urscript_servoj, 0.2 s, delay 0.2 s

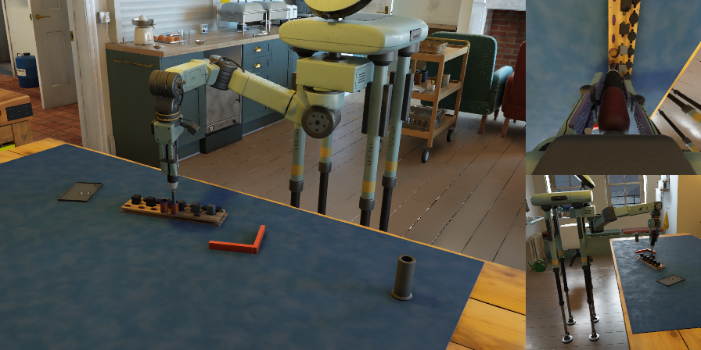R joints 78 110 -85 95 -72 101 -91, 653 -260 177, -13 -8 -99, -94 -31 14, 30. Torso joints 608. Base. Camera 1696 678 707, -79 -48 -37, -53 85 2
servoj([1.3563, 1.9133, -1.4870, 1.6531, -1.2555, 1.7658, -1.5808])
rq_move(191)
set_torso([0.608])
set_base([0.000, 0.000, 0.0000])

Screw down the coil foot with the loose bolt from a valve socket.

servoj([1.3460, 1.9075, -1.4859, 1.6134, -1.2376, 1.7860, -1.6047])
rq_move(254)
